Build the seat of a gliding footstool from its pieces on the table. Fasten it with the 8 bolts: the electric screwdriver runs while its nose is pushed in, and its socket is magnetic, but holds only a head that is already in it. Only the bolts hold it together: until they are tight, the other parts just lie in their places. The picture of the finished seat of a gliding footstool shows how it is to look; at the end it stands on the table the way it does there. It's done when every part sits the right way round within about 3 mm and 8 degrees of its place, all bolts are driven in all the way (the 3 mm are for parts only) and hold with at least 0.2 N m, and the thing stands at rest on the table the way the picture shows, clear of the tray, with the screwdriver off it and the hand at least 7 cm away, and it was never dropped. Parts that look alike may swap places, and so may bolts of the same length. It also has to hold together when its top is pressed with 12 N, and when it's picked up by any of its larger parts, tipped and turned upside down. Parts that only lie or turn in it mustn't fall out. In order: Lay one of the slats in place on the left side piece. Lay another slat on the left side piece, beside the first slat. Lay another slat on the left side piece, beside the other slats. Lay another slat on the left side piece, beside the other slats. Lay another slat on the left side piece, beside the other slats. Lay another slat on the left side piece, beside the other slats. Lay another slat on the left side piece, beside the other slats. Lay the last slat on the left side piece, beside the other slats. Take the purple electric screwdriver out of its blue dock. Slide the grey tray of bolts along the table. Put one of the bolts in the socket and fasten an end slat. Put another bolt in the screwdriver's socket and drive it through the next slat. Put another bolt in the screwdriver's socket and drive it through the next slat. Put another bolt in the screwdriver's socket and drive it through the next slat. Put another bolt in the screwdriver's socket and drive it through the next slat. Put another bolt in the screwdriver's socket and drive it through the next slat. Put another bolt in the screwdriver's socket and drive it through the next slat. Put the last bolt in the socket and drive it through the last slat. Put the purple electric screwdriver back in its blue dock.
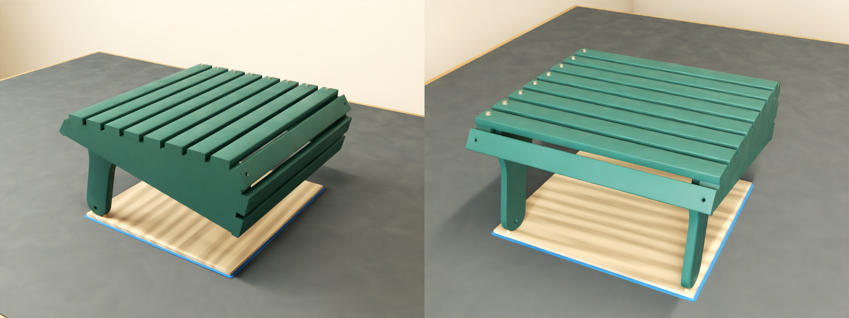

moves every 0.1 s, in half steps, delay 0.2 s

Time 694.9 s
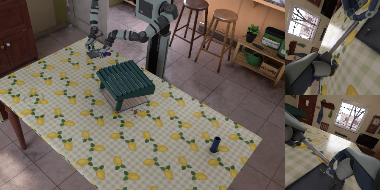C543 R422849751523581446433473431000t515535590i516545591m505538553r492537547e427759825 L449848727507595471571516569000t529448587i517470559m504471558r492474554e528792730

R503498501496502502500
R502496499510496493500
R502498499517492489500
R502496499511494492500
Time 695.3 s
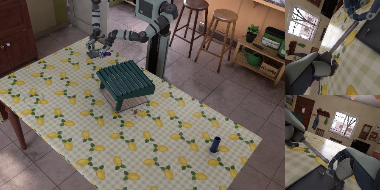C543 R421849751515576437433461437000t515535590i516545591m505538553r492537547e428765825 L449848727507595471571516569000t529448587i517470559m505471558r492474554e528792730

Lr499491489
R503498501502500499500
hold
hold
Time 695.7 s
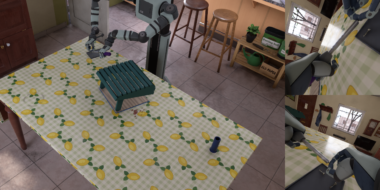C543 R421849751521580443433470432000t515535590i516545591m505538553r492537547e427760825 L449848727507595471571516569000t529448587i517470559m505471558r492474554e528792730

Lm499491492
hold
Li500492488
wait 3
Ri504483484
hold
hold
Li501492488m501491491
hold
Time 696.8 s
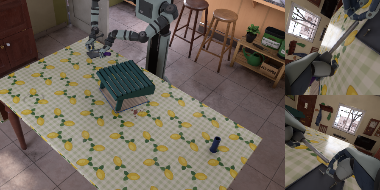C543 R421849751522580444433470432000t515535590i516545591m505538553r492537547e427760825 L449848727507595471571516569000t529448587i516470559m504471558r492474554e528792730

hold
hold
hold
Li502492489
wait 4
Rt500509496i503487488 Lm499491491
Rt500503499i501495497
Rt500499500i500501500 Li501492488
hold
Rt500498500i500501500
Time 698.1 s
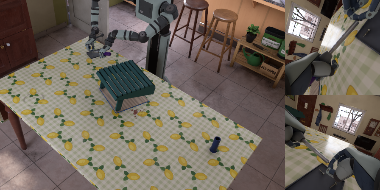C543 R421849751522580444433470432000t515535591i516545592m505538553r492537547e427760825 L449848727507595471571516569000t529448587i517470559m504471558r492474554e528792730

Ri500502500
Rt500496500i500503500
Rt500496500i499504500
Rm500499504r500499504
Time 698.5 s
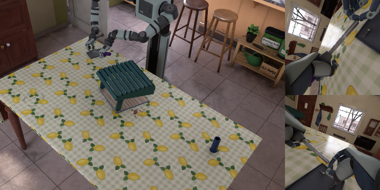C543 R421849751522580444433470432000t515533591i516547591m505538553r492537547e427760825 L449848727507595471571516569000t529448587i517470559m504471558r492474554e528792730

Rt499498500i499502500m500498506r500497505 Lm501491492
Rt500498500m500499506r500498505
Rm500500505r500499504
Rt500499500m500499503r500500504
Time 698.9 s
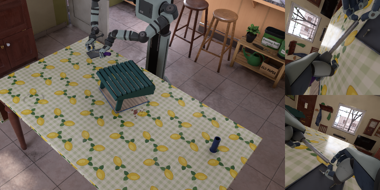C543 R421849751522580444433470432002t515529590i515550591m505537558r492534551e427760825 L449848727507595471571516569000t529448587i517470559m505471558r492474554e528792730

Rm500500502
Li500492489
hold
Rm500500501
Lm499491491
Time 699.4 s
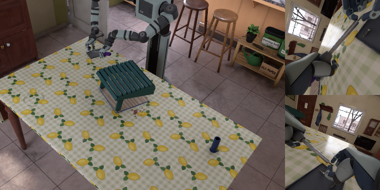C543 R421849751522580444433470432003t515528590i515551592m505536562r492534555e427760825 L449848727507595471571516569000t529448587i516470559m505471558r492474554e528792730

hold
Lr500491488
Li501492488
hold
hold
hold
hold
Li502492489m501491492
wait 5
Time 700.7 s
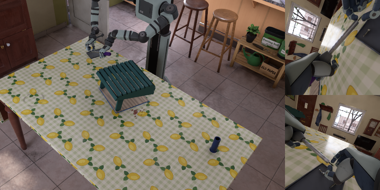C543 R421849751522580444433470432003t515528590i515551592m506536562r492534555e427760825 L449848727507595471571516569000t529448587i517470559m505471558r493474554e528792730

Lr499491489
Li501492488m499491491
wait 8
Li500492488r499491488
hold
Lm501491492
hold
hold
Li501492489
hold
hold
hold
L509494495m500491491
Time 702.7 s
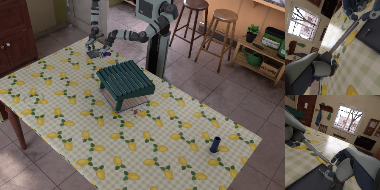C543 R421849751522580444433470432003t515528590i515551592m506536562r492534555e427760825 L449848727507595471571516569000t529448587i516470559m505471558r492474554e528792730

L520488487
L532480478497502499500
L540472469492506498500
L538464468485512497500i502492489m499491492
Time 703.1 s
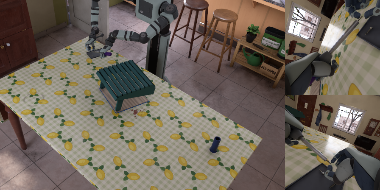C543 R421849751522580444433470432003t515528590i515551592m506536562r492534555e427760825 L451847725507595471571516569000t529448587i516470559m505471558r492474554e529793729

L531458470478518496500
L525454471472522495500
L525448466469522494500
L525442462469522494500
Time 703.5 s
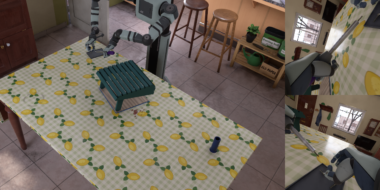C543 R422849751522580444433470432003t515528590i515551592m506536562r492534555e427760825 L458840718505591458578522559000t529448587i517470559m504471558r492474554e535792722

L526436456468522492500
L529430453468520492500
L531422452468518492500m500491491
L530418450470518491500
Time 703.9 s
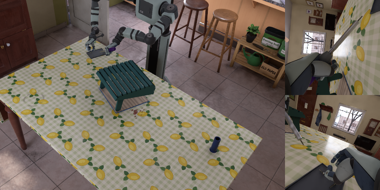C543 R421849751522580444433470432003t515528590i515551592m506536562r492534555e427760825 L463828709501578438587529539000t529448587i517470559m504471558r492474554e540785713

L531416447470518491500i501492488
L530414443470518491500
L530416441470516491500
L530418441472514490500r499491489e543358483
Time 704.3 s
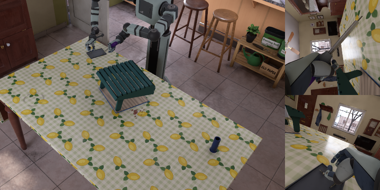C543 R421849751522580444433470432003t515528590i515551592m506536562r492534555e427760825 L468811697496563422593531520000t529448587i517470559m504471558r492474554e546771704

L529418439474514489500m501491492e546356500
L529418436474514489500
L529420432473514487500
L530422429473514487500
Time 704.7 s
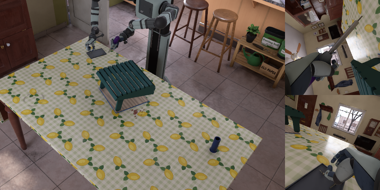C543 R422849751522580444433470432003t515528590i515551592m506536562r492534555e427760825 L474794684491545411597526503000t529448587i517470559m505471558r492474554e555742700

L530426429470514487500
L530436434471512484500i500492489e523434535
L529448439472512481500
L525466450476510481500m499491492
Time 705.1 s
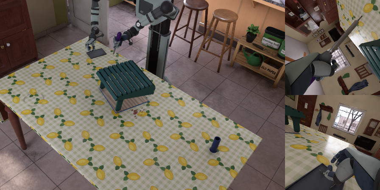C543 R422849751522580444433470432003t515528590i515551592m506536562r492534555e427760825 L479778669485526405598515489000t529448587i517470559m505471558r492474554e562717708

L519478463479508482500
L514498475484506483500t500498499i501492489
L509516484489504488500
L507526492495502491500
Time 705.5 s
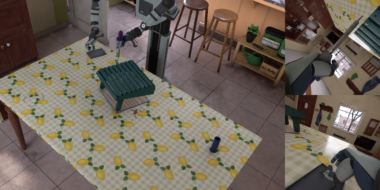C543 R422849750522580444433470432003t515528590i515551592m506536562r492534555e427760825 L483772659482512402598499481000t529448587i516470559m504471558r492474554e565710713

L505526497
L504516500500500500500e492518489
Lt499498499
hold
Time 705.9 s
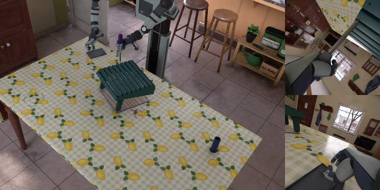C543 R422849750522580444433470432003t515528590i515551592m506536562r492534555e427760825 L484776657481509402598493480000t530447587i516470559m504471558r492474554e562711713

hold
L501498502i502492489
hold
hold
L504498503
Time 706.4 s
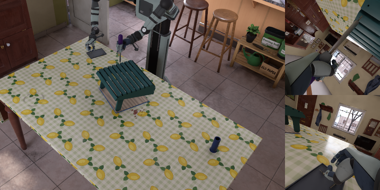C543 R422849751522580444433470432003t515528590i515551592m506536562r492534555e427760825 L484777657481509402598493480000t529447587i517470559m504471558r492474554e561712712

Lm501491491
hold
Li501492489
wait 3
Lm499491492
hold
Lr500491489
